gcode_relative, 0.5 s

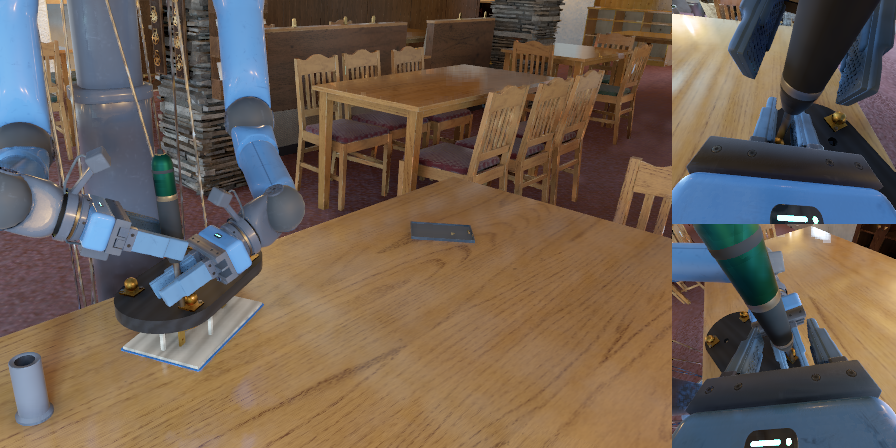R 515 -120 212, 14 90 -41, 99 -14 4, 62. L 520 -135 137, 7 -93 -37, -100 -5 -7, 23. Base. Camera 1291 -403 573, -74 55 -38, 58 81 3

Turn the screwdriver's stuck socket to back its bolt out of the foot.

T2 G91 G1 X-5.3 Y1.5 Z-0.5 A0.2 B0.4 C-13.7 S22.8
